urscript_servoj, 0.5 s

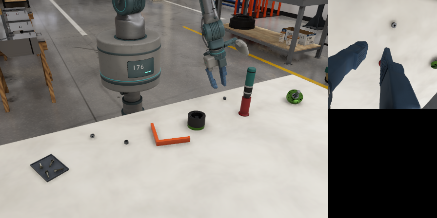R joints -24 43 115 46 16 -10, 496 259 117, 9 25 -96, 18 95 27, 30. Torso joints 255. Base. Camera 1380 -499 635, -77 40 -50, 46 89 1
servoj([-0.4179, 0.7520, 2.0075, 0.8097, 0.2744, -0.1661])
rq_move(171)
set_torso([0.255])
set_base([0.000, 0.000, 0.0000])

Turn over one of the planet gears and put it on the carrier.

servoj([-0.5621, 0.9115, 1.9000, 0.7720, 0.2852, -0.2311])
set_base([0.000, 0.000, 0.0001])
